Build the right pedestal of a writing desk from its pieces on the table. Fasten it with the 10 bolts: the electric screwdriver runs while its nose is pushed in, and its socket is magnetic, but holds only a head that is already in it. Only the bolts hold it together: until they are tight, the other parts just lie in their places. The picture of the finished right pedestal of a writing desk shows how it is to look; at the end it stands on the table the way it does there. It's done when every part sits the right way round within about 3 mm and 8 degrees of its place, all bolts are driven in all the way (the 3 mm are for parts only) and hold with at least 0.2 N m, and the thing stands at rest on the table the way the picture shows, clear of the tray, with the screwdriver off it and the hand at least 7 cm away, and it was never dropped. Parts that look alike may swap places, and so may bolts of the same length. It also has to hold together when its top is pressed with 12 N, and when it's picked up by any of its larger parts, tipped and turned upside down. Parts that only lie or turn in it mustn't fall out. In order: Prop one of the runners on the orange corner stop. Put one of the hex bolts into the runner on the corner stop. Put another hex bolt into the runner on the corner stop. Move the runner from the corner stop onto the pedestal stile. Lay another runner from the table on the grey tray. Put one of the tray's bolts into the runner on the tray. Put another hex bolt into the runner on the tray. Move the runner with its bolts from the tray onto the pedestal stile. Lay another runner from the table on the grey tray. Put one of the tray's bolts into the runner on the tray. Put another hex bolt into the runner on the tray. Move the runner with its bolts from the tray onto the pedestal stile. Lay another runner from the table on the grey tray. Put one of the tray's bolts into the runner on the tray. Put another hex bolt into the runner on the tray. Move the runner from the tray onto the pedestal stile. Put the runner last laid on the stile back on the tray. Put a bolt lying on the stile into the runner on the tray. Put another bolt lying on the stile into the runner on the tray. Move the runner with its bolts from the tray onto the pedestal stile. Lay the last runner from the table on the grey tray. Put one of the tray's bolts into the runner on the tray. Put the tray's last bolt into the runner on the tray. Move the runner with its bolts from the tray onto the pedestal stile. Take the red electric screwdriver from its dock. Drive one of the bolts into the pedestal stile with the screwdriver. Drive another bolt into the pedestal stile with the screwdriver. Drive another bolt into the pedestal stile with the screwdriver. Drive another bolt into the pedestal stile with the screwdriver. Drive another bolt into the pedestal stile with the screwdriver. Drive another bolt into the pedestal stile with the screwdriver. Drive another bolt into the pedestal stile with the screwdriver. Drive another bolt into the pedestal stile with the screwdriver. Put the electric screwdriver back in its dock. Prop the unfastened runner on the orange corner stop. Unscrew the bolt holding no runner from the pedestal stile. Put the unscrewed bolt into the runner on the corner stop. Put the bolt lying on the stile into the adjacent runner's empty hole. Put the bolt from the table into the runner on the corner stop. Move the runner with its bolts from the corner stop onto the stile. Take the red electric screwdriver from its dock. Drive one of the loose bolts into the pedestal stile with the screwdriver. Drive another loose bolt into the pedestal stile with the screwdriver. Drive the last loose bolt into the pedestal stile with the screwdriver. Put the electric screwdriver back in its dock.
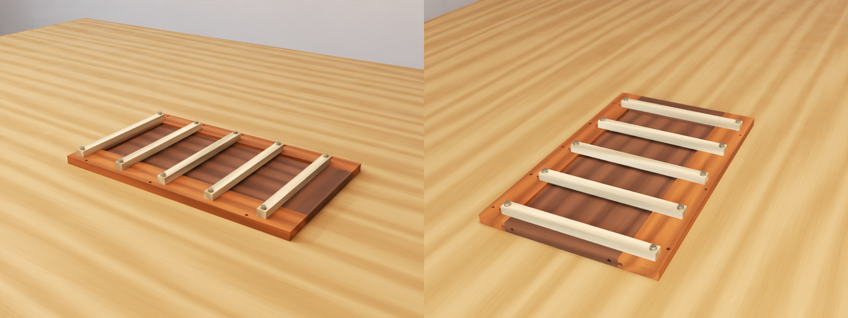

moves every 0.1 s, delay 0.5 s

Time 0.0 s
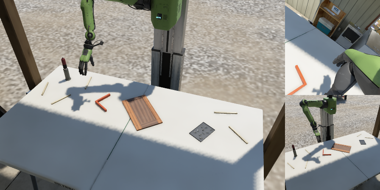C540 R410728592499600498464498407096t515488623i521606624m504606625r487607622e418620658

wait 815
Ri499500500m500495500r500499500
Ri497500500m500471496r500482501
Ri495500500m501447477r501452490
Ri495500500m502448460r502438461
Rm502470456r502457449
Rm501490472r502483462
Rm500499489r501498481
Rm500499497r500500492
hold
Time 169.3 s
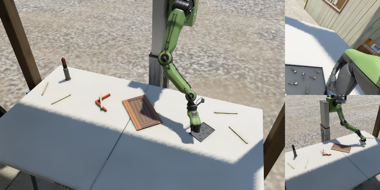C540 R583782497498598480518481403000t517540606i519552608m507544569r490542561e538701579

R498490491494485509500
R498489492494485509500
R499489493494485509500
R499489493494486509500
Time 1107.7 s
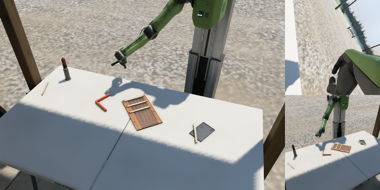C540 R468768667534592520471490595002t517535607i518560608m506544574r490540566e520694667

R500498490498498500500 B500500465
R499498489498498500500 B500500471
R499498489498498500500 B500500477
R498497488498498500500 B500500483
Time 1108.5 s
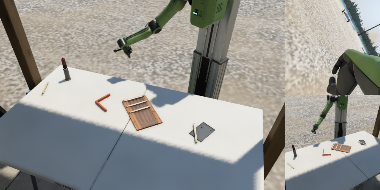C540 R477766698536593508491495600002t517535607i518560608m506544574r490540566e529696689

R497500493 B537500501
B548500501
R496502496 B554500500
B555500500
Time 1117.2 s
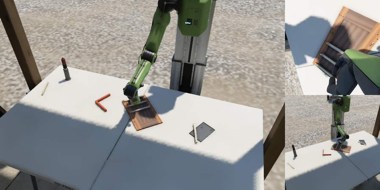C540 R489765567480535592538589474002t517535607i518560608m506544574r490540566e514703589

R513502494503489485500
R513502495503489485500
R513502496502489486500
R512503496500489486500
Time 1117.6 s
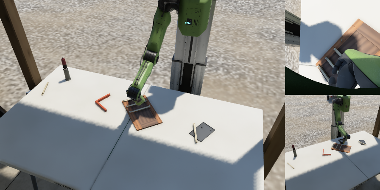C540 R494765566470539587559579485002t517535607i518560608m506544574r490540566e517702586

R511503496500488486500
R512502496499488485500
R512502495498488486500
R511503496498488486500
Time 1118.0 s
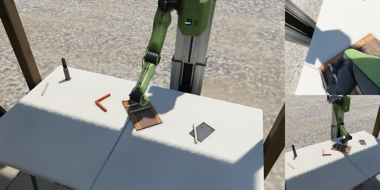C540 R499766564465543583577564499002t517535607i518560608m506544574r490540566e519700580

R511504496498488486500
R511504496498488486500
R511504496497488486500
R511505497496488486500
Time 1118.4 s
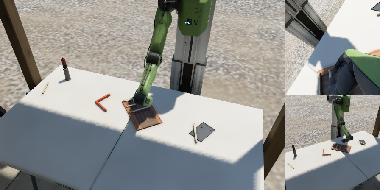C540 R504767562461552576588546514002t517535607i518560608m506544574r490540566e522699577

R511506497496488487500
R511506497495488487500
R511506496495488487500
R510507496495488487500
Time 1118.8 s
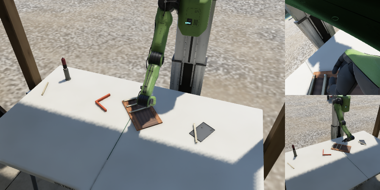C540 R509769560460563566592527529002t517535607i518560608m506544574r490540566e525699575

R509507497494488487500
R509507498493488488500
R508507498493488488500
R507506498493487488500
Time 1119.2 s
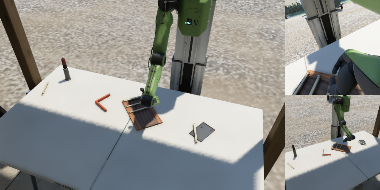C540 R514773558463576554589511545002t517535607i518560608m506544574r490540566e528700576

R506506498493487488500
R506507498493487488500
R508510498493487489500
R509513498493488489500
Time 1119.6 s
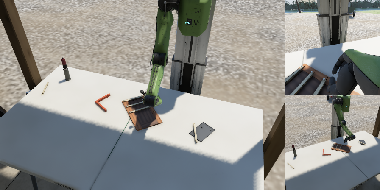C540 R518776556470587540580500560002t517535607i518560608m506544574r490540566e531702579

R509515498493489490500
R508516497492490492500
R506513498493492494500
R504510499495495496500
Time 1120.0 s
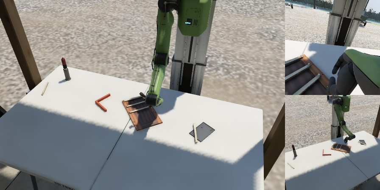C540 R521780555480595525566494575002t517535607i518560608m506544574r490540566e533704582

R502505500497497498500
R501502500
hold
hold
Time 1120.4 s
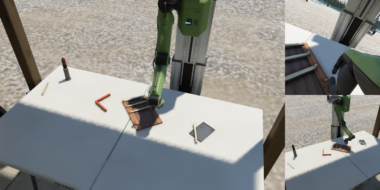C540 R525786553489599513553495585002t517535607i518560608m506544574r490540566e535705584

hold
hold
hold
hold
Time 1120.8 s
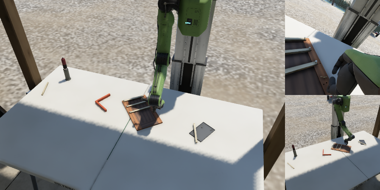C540 R525788553491599510551496586002t517535607i518560608m506544574r490540566e535705584

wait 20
R499501502
R496505504
R493509505499500501500
R491510506
R493510505500499501500
R496508502
R499505500
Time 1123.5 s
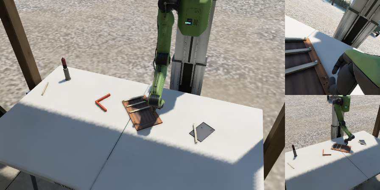C540 R525789554490599510551496586002t517535607i518560608m506544574r490540566e535705584

hold
R501500500500500500500
R501500500
hold
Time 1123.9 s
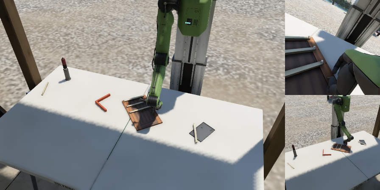C540 R522793556489599509550497586002t517535607i518560608m506544574r490540566e533705583

hold
hold
R500500500
R500501500
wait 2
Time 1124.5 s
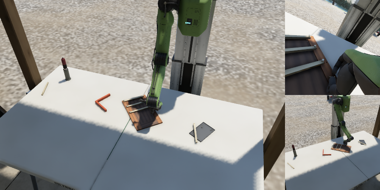C540 R522794556489599509550497586002t517535607i518560608m506544574r490540566e533704583

R500501500
hold
R500501500
R500501500
R500501500
R500501500
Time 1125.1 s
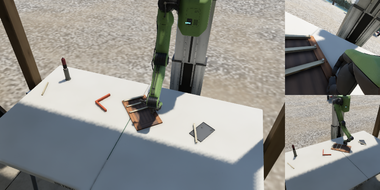C540 R522794556489599509550497587002t517535607i518560608m506544574r490540566e533704582

R500501500
R500500500
hold
hold
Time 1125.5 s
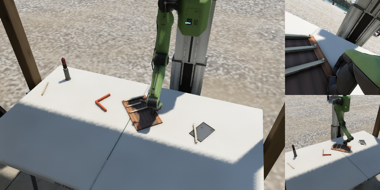C540 R522794556489599509550497587002t517535607i518560608m506544574r490540566e532704582

hold
hold
hold
hold
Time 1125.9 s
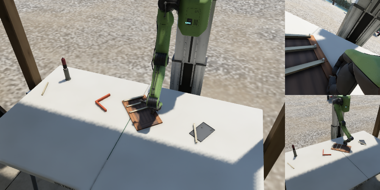C540 R522795556489599509550497587002t517535606i518560608m506544574r490540566e532704581

hold
hold
hold
hold
hold
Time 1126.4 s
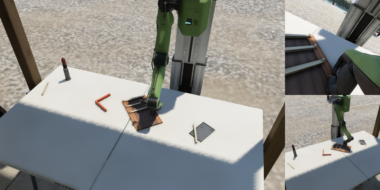C540 R522795556489599509550497587002t517535606i518560608m506544574r490540566e532704581

hold
hold
hold
hold
hold
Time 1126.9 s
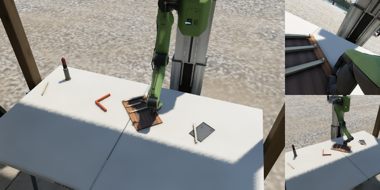C540 R522795556489599509550497587002t517535606i518560608m506544574r490540566e532704581

Rt500503500i500496500
Rt500504500i500495500
R500501500i500495500
R500500500t500502500i501495500
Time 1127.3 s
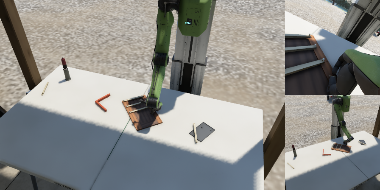C540 R522795556489599509550497587002t517535606i518560608m506544574r490540566e532704581

Ri501496500
R500501500t500503500
R500501500t500499500i500499500
Rt500501499i500498499m500500498r500500499
Rt500501499i500497499m500500497r500500497
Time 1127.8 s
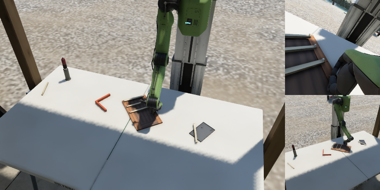C540 R522795556489599509550497587000t517538606i519555608m506544574r490540566e532704581

Rm500500497
Ri500498499m500500497r500500497
Rt500502499m500500497r500501498
Rr500501498
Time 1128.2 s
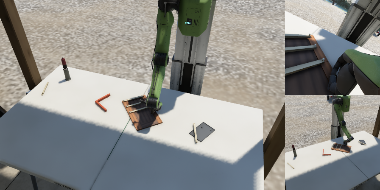C540 R522795556489599509550498587000t517539606i519552608m506544574r490540566e532703581

hold
hold
R500497500
R500492500
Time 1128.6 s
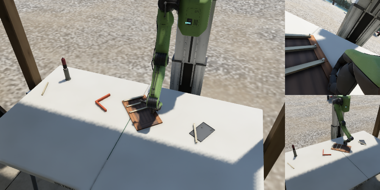C540 R522795556489599509550497587000t517539606i519550607m506544570r490541562e532703581

R500488500
R501487500
R500490500
hold
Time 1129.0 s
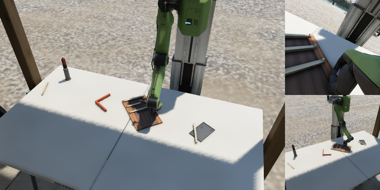C540 R522795556489599509550497587000t517539606i519550607m506544569r490541561e532704582

hold
hold
hold
hold
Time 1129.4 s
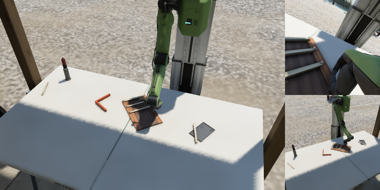C540 R522790556489599509550498586000t517539606i519550607m506544569r490541561e534706586

hold
hold
hold
hold
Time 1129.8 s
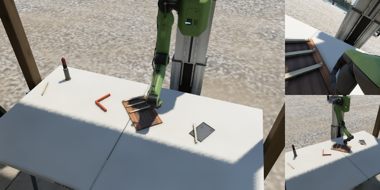C540 R522789556489599509550497586000t517539606i519550607m506544569r490541561e534706586

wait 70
R501501500
R501506500
R501510500
R500510500
R500508500
hold
hold
hold
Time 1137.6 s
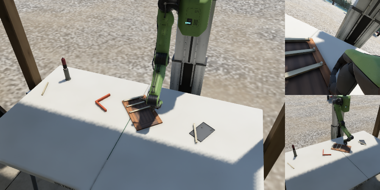C540 R522792556489599509550497586000t517539606i519550607m506544569r490541561e533705584

hold
hold
hold
R500501500
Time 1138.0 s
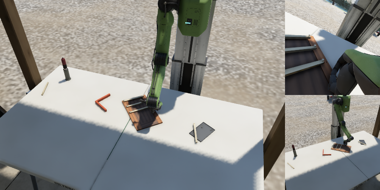C540 R522794556489599509550497586000t517539606i519550607m506544569r490541561e533704583

hold
R500501500
R500501500
R500501500
R500502500
hold
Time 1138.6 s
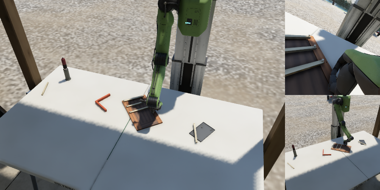C540 R522794556489599509550497586000t517539606i519550607m506544569r490541561e533704582

R500501500
R500500500
hold
hold
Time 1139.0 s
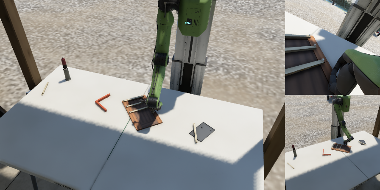C540 R522794556489599509550497586000t517539606i519550607m506544569r490541561e532704582

hold
hold
hold
hold
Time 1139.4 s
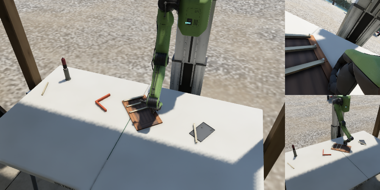C540 R522795556489599509550498587000t517540606i519550607m506544569r490541561e532704582

Ri500499500
hold
hold
Rt500502499i500499499
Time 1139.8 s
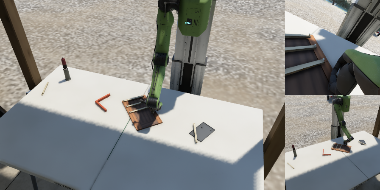C540 R522795556489599509550497587000t517540606i519550607m506544569r490541561e532704582

hold
hold
hold
hold
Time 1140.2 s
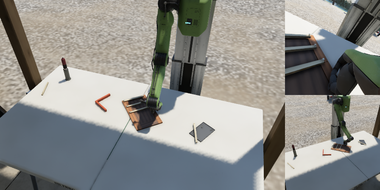C540 R522795556489599509550497586000t517540606i519550607m506544569r490541561e532704582

hold
hold
Ri500499500
Rt500501500
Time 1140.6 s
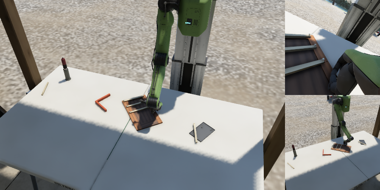C540 R522795556489599509550497587000t517540606i520550607m506544569r490541561e532704582

Rt500499500i500501500
Rt500498500i500502500
Rt500496500i500504500
Rt500498500i499506500m500500502r500500502
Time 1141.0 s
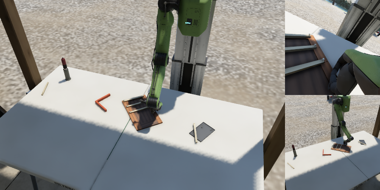C540 R522795556489599509550497587000t517540606i520550607m506544569r490541561e532704582

Rr500499502
hold
Rt500499501i499503501m500500502r500500501
Rr500500501
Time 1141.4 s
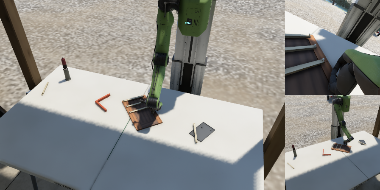C540 R522795556489599509550497587000t517539606i520551607m506544569r490541561e532704582

Rt500498501
Ri500501500m500500502r500500502
Rt501498500i500501500
R500498500t501498500r500500502
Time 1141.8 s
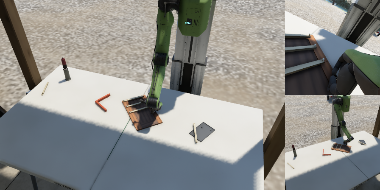C540 R522795556489599509550497587000t517537606i519556607m506544571r490541563e532704582

R500496500t501498500m500500501
R500492500t500499500
R500488500
R500487499
R500487500t500501500
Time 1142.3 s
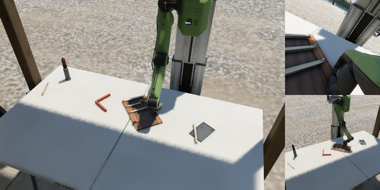C540 R522795556489599509550497587001t518535606i518559608m506544573r490541565e533704582

R500491500
hold
hold
hold
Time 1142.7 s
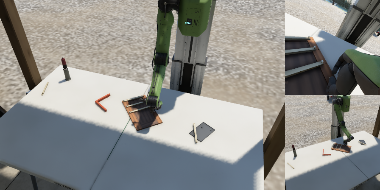C540 R522790556489599509550498586002t518534606i518559608m506544574r490541566e534706586

hold
hold
hold
hold
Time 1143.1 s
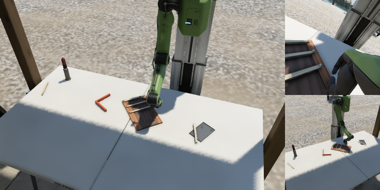C540 R522788556489599509550497586001t518535606i518559608m506544574r490541566e534707588

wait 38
R501502500500500500500
R502508499
R502513498
R502513498
R501510499
R500505500
hold
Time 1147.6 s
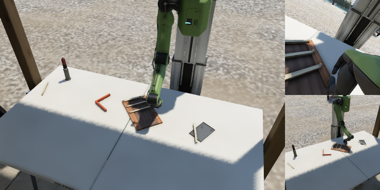C540 R522789556489599509550497586001t518535606i518559608m506544574r490541566e534706586

R500500500
hold
hold
hold
